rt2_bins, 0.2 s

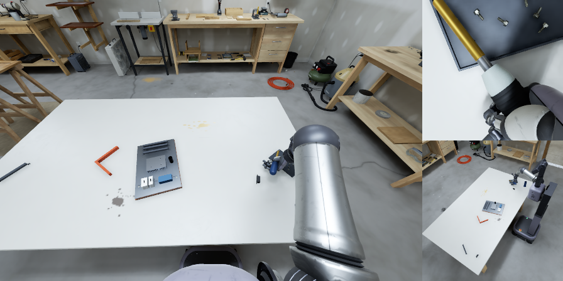R 527 -277 804, 39 81 -44, -37 -29 -88, 0, tips 14 55 98, 17 60 104, 4 32 102, -10 45 101. Base. Head 0 50. Camera 129 -2 1437, 65 0 -76, 0 -100 0

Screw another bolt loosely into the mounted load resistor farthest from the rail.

0 130 128 126 127 128 127 255 128 128 128 128 128 128 128 128 128 128 127 127 128 128 128 128 128
